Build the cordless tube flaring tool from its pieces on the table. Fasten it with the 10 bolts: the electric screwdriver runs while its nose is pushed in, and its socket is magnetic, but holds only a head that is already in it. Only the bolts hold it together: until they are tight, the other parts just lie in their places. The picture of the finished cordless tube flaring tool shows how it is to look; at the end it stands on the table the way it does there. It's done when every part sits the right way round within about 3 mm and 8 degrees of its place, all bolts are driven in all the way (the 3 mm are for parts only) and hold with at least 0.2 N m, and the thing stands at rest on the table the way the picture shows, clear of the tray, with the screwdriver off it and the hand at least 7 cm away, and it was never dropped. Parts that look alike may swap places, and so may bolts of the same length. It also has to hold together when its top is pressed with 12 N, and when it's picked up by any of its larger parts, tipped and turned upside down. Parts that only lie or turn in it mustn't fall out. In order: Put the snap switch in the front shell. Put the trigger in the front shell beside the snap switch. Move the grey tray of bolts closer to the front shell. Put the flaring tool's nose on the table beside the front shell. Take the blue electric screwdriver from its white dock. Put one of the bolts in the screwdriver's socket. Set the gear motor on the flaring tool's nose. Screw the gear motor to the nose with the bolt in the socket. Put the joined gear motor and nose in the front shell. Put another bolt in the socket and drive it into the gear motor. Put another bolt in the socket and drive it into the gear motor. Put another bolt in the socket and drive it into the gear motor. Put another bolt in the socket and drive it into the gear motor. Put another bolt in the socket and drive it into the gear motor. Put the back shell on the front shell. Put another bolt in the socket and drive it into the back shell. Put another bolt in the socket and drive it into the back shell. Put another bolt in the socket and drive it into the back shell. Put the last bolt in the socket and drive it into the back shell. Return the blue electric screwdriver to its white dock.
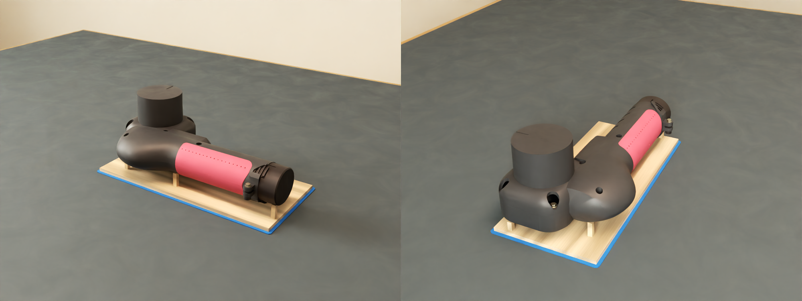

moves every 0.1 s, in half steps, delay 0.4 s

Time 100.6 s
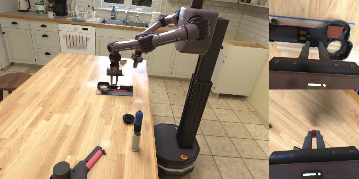C529 R516672668487598515565520427011e575563697 L476668563500600500400500496024e526571516

hold
L504498499
L503498504
L502498500
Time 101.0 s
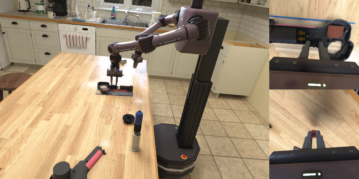C529 R516672668487598515565520427011e575563697 L476670563498600499400497497024e526572516

L501500494
L503500493
L508498497
L506498499
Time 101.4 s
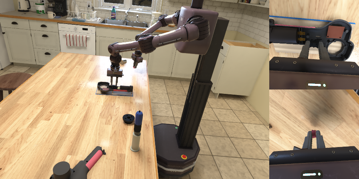C529 R516672668486598515565520427011e575563697 L476670564497600499400497497024e526572516

L500498500
hold
L503500495
L505500495
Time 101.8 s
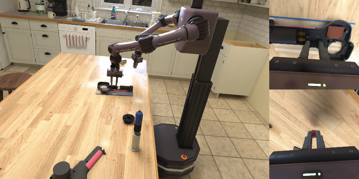C529 R516672668487598515565520427011e575563697 L476670563497600499400497497024e526572515

L506500497
L504500499
hold
hold
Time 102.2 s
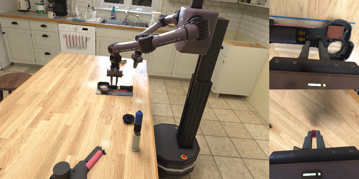C529 R516672668487598515565520427011e575563697 L476670563497600499400497497024e526572516

hold
hold
hold
hold
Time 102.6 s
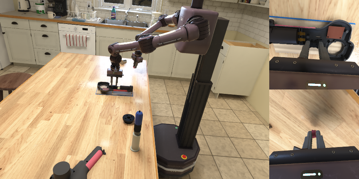C529 R516672668486598515565520427011e575563697 L476670563497600499400497497024e526572516

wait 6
L502502498
L502506498
L504510497
hold
L504510497
hold
hold
hold
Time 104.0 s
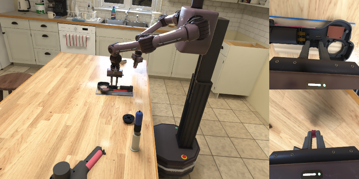C529 R516672668486598515565520427011e575563697 L476670563497600499400497497024e526572516

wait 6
L504508497
L502504498
L502500498
L504500497
L506500497
L504500501
hold
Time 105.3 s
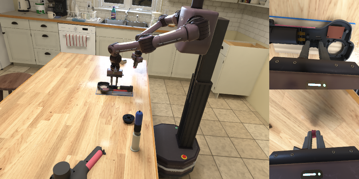C529 R516672668486598515565520427011e575563697 L476670563497600499400497497024e526572516

L502500498500502500500
L501500494
L505500495
L506502497
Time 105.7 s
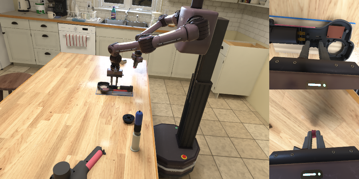C529 R516672668486598515565520427011e575563697 L476670564497600499400497497024e526572516

L502502500
L500502498
L501502496
L503500495
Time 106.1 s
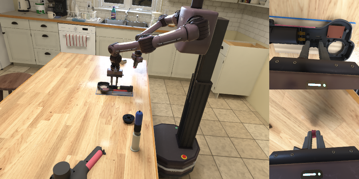C529 R516672668487598515565520427011e575563697 L476670563497600499400497498024e526572516

L504498497
Le500494512
hold
hold
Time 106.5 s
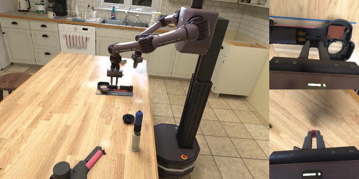C529 R516672668487598515565520427011e575563697 L476671564498600499400498498024e526572516

hold
hold
L501498496
hold
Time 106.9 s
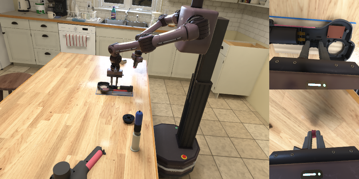C529 R516672668487598515565520427011e575562697 L476671564497600499400497498024e526571516

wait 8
L502500498
L502502498
L502504498
hold
hold
hold
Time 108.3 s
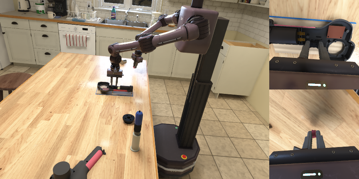C529 R516672668486598515565520427011e575562697 L476671564498600499400498498024e526571517

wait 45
L504498497500500500514
L504498497500500500507
hold
hold
hold
L504498497
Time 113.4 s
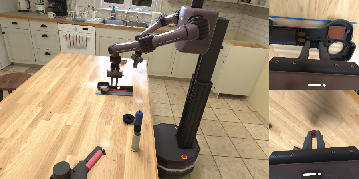C529 R516672668487598515565520427011e575562697 L476671564498600499400498498024e526572517

R501496494498500500500 L502494498
R500490478489502504500 L502480498
R501484457477504510500 L506462499504502499500
R502474431460508515500 L514442501513510496500
R502462406444510518500 L525434506527518491504
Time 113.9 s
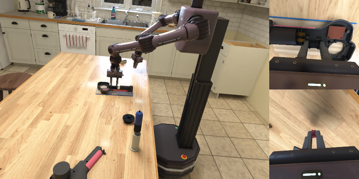C529 R516672668486598515565520427011e575562697 L476671563498600499400498498031e526572517

R501454392436510519500 L538446509543530488500
R500452388432510520500 L547462514555538488500
R500450388432508516500 L551470515561540489500
R501448390429506515500 L550472518564538493500
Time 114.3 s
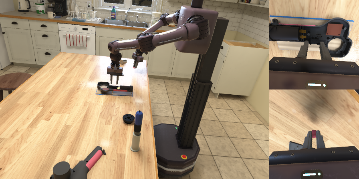C529 R516669659480598498561510422011e580560699 L477664564499600504400499501031e525569511

R501446392429506513500 L550470518565536499500
R503444392428504509500e487524494 L550466518567534502500
R505442391428500507500 L549464516570530504500e528520464
R504442398430498506500 L549464512570528508505
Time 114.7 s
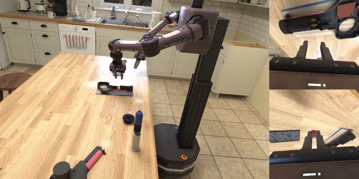C529 R516659635467582454556478420011e589556702 L486654567513591539404502527035e530570492

R507446405434496504500 L548462510571524512500
R507452415440496503500 L548462510571518512503
R505464438456496502500 L548462510572512514500
R505476460472496503500 L545464512567508512500
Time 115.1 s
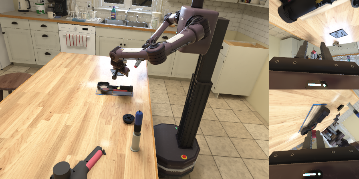C529 R516646611460545420557443440011e587560700 L497647571526563573414481547035e537575481

R505488481486498502500 L541472527548506510500
L538484544530502507500
L528492544515500503500
L518498533
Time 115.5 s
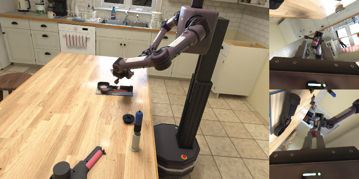C529 R517636594463506407559425471011e583574695 L507639574535522591425449541040e543581477

L507498515
hold
hold
hold
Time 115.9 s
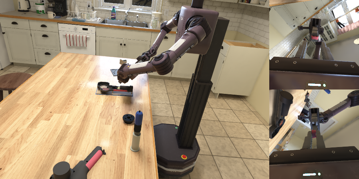C529 R517635591464500407560424477011e582576694 L515635581537500593429436528038e546587480

R502498500
hold
hold
hold
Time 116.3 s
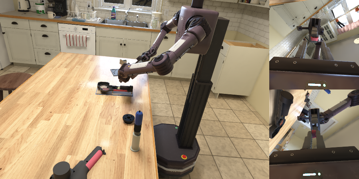C529 R517635591463500407560424476011e582576694 L515635583536500593429436528038e546588480

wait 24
L505498505
L509498517498502502500
L511498527498504502500
L511498528498504502500
L511498527496502503500
L510498521
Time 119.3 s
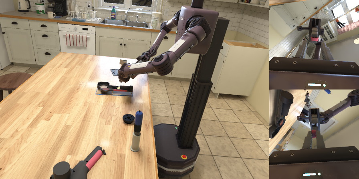C529 R517635591463500407560424476011e582576694 L515635585536500593429436528038e546588481

L508498511
hold
R502498498
L502498498500500500493
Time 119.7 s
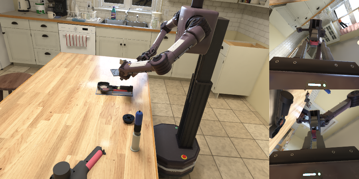C529 R517635592463500407560424476011e582576694 L517634591539503592431435531038e545589484

hold
hold
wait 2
L502500500502500500493
hold
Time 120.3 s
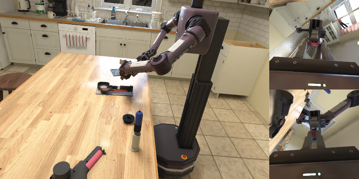C529 R517635591463500407560424476011e582576694 L518634592539503592431435531038e545590484

L504498499500500500493
hold
L504498497500500500493
hold
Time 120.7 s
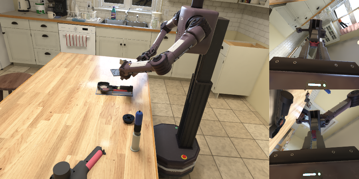C529 R517635591463500407560424476011e582576694 L518635592539502592430435531026e545590484

hold
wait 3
L502498500
hold
hold
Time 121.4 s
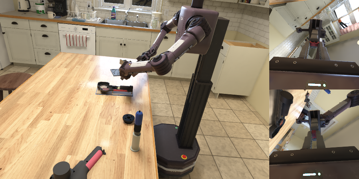C529 R517635591464500407560424476011e582576694 L518634592539502592430435531025e545590484

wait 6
R502500498500500500515
R502500498500500500511
hold
hold
R502498502
R509498515
R515498530
R517498536
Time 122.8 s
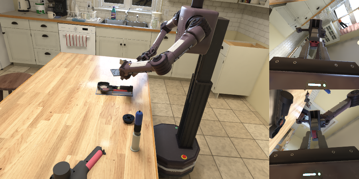C529 R517635591463500407560423477023e582576694 L518634592539502592430435531025e545590484

R514500532
R509500517
L499500496498500500500
R502498498 L493506493487500498500
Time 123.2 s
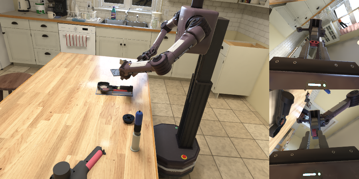C529 R519635595463500407560423476022e584575695 L518634592539502592430435531025e545590484

L484512489475498494500
L471522485458496491500
L460530479443492488500
L453534474434488485500
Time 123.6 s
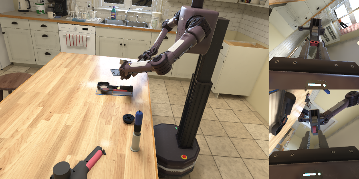C529 R520635600463500407560424476022e586573696 L518634592539503592430435531025e545590484

L448534471430484486500
L446534471431478488500
L448534471432474492500
L448532469432472496500
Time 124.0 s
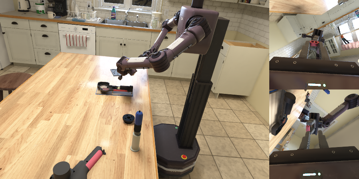C529 R520635600463500407560424476022e586573696 L511639589537528589425453546025e541585484

L445530465435468497500
L445530465435464501500
L445528465436460505500
L445526465439458511500
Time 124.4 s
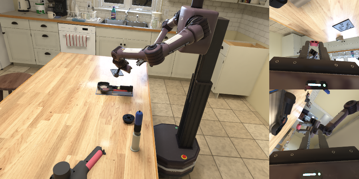C529 R520635600463500407560423476022e586573696 L499648582528567569414487549025e534577489

L447528465444460514500
L458538471456468514500
L472548481470476512500
L490546490485488507500
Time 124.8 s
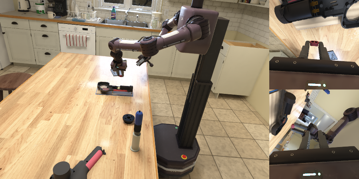C529 R520635600463500407560423476022e586573696 L486654575514593534403506524025e527570501

L501536496
L504520497500500500500
hold
hold
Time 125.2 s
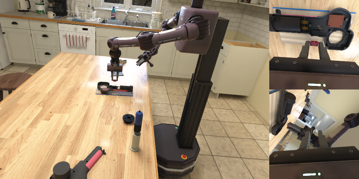C529 R520635600463500407560423476022e586573696 L476663569501600502400501498025e525569519

hold
hold
hold
hold
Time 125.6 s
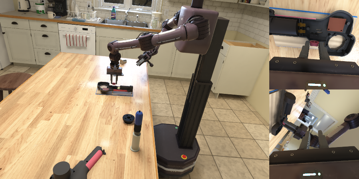C529 R520635599463500407560423476022e586573696 L476668568500600500400500496025e526571522

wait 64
L504500497
L504506499499500496500
L504510499499500494500
L504510497
L505510495
hold
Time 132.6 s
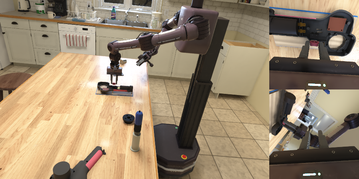C529 R520635600463500407560423476022e586573696 L476668569500600500400500496025e526571522

L503500495
L503498495
hold
L504500497
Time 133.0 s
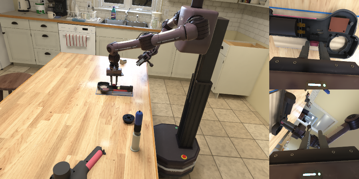C529 R520635600463500407560423476022e586573696 L476671569502600500400502496025e527572527

hold
hold
L504498497
L504500497
hold
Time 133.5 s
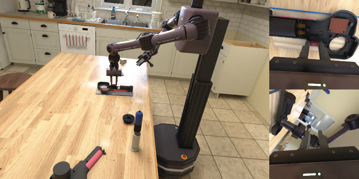C529 R520635600463500407560423476022e586573696 L476671568502600500400502496025e527572527

hold
hold
hold
hold
hold
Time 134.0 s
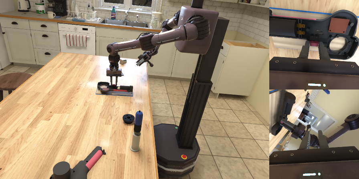C529 R520635600463500407560423476022e586573696 L476671568502600499400502496025e527572527

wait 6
L506500497502500500515
L506500497502500500508
hold
hold
hold
hold
hold
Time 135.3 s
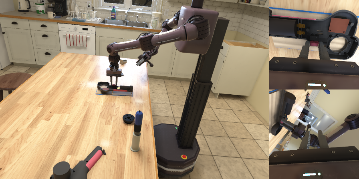C529 R520635600463500407560423476022e586573696 L476671568502600500400502496025e527572527

L504500497
hold
hold
hold
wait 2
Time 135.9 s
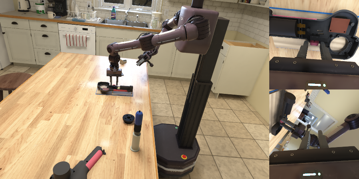C529 R520635600463500407560424476022e586573696 L476671568502600500400502496032e527572527

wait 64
R502498498500500500505
R495502505509500503500 L504492497
R486508515520500509515 L504480497
R472514527535496516500 L502464498
R460520540553492521520 L504452497
R452524549563488525500 L504456497
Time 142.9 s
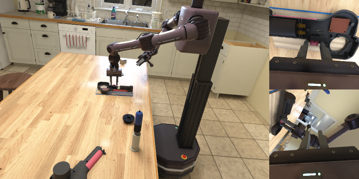C529 R520635600463501407560424476022e586573696 L476671568502600500400502496033e527572527

R449526554568484527512 L503468495
R447526558568478527500e469472499 L504480497
R446526560567474525512
R448526560567468521500
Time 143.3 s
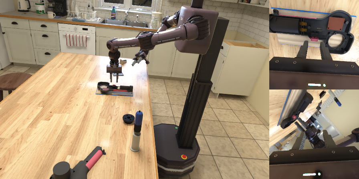C529 R513639607465525410571444457048e585566698 L476663568502600500400502496033e526569522

R450524560566464515511
R450522560563460513500
R452522559563458509512
R452522561562454503500e404486452
